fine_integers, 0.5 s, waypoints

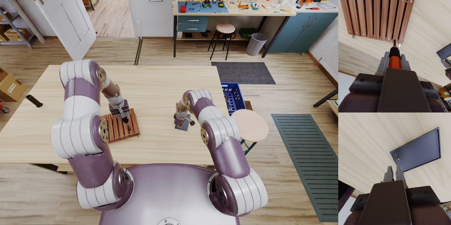R 499 -63 827, -1 0 -100, 87 -49 0, 12. L 455 280 998, -1 0 -100, 33 -94 -1, 31. Base. Camera 15 3 1720, 55 1 -83, 2 -100 0
49918,-6292,82654,-27103,-15862,115,1185,45540,27988,99824,-30910,-5318,148,3067,0,0,0

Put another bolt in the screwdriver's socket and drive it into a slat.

49906,-6296,82662,-27104,-15863,114,1186,44973,27695,99202,-30913,-5315,149,0,3,-4,3
